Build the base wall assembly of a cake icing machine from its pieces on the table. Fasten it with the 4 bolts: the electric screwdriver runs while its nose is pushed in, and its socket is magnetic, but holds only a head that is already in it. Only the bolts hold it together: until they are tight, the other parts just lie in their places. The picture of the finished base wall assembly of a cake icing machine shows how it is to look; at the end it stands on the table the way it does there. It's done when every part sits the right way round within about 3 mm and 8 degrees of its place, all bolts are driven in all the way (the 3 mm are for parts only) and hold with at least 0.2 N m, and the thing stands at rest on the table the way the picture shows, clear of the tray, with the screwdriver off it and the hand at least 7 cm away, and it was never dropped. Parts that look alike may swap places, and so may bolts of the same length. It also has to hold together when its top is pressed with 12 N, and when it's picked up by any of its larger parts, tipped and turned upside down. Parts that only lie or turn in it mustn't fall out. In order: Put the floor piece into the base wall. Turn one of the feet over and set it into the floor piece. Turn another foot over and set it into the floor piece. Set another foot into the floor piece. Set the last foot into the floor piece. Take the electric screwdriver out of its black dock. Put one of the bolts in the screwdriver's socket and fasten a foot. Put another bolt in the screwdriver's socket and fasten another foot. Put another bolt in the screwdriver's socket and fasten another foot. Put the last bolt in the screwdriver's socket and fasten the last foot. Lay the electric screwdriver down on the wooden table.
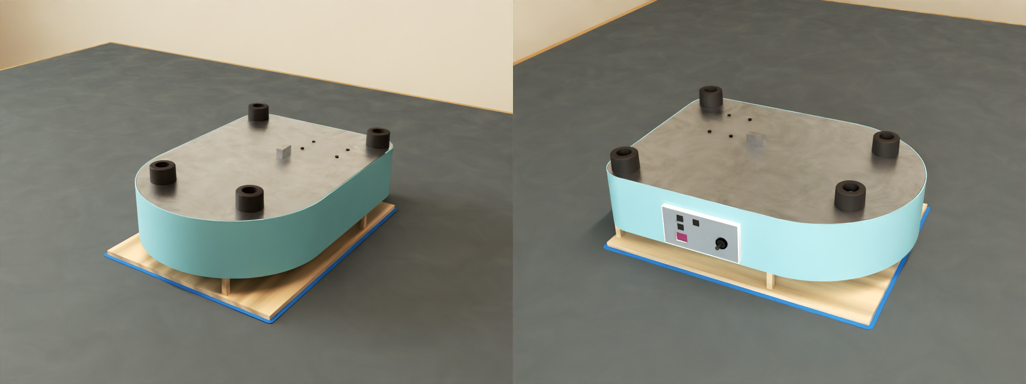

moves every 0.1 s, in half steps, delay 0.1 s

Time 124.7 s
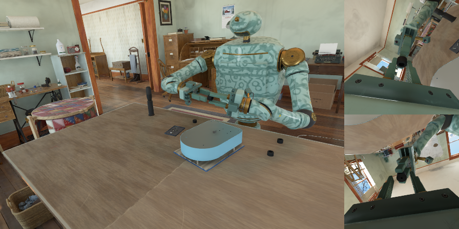C522 R534570461571513430571486569049e488574573 L537570459410485542495597526026e646606466

R457506536520508499500e479464542 L526508500490500491500
R467516520530512499500 L520514509483500483500e537474469
R472522513534514498500 L509518519478500475500
R474526512534516498500 L500520526475500474500
R474524514535516500500 L497518531473502472500
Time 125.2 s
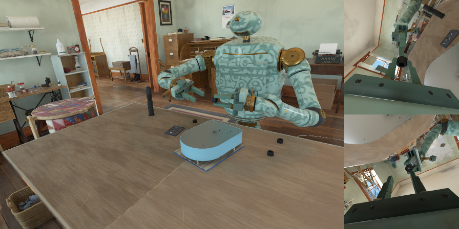C522 R525573468565526428576472559046e484566580 L541573460409499542506599515026e653602461

R477524518535514500500 L497518531473502472500
R479526522534514498500 L499520529473500472500
R480528524536516498500 L499520529473500472500
R482528527536516498500 L499520533473500472500
R485528529535516500500 L499522533475500472500
